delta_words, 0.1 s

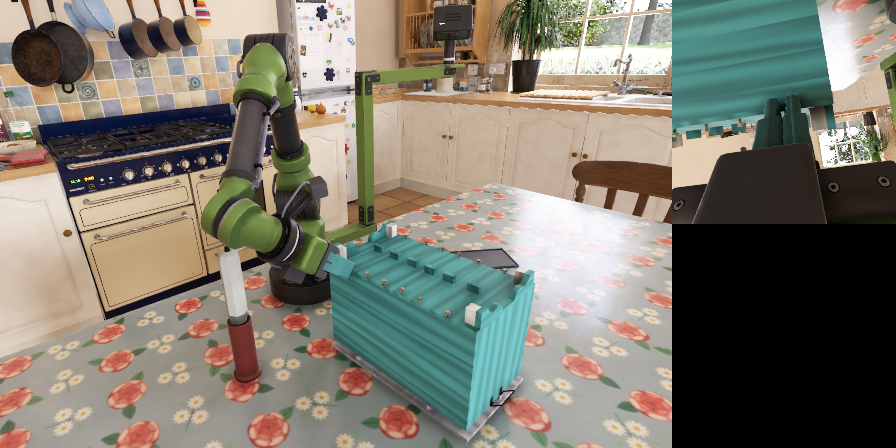R -6 311 565, 59 62 52, -66 0 75, 6. Camera 500, -2 39 92, 100 5 0

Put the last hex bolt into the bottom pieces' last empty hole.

R close 6
